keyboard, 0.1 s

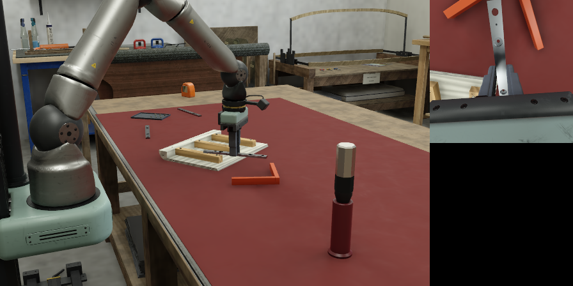R 50 422 1385, 0 100 0, -35 0 -94, 16. Base. Camera 496, 0 28 96, 100 2 0

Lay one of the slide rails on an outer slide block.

> a15 w18 e2 x16
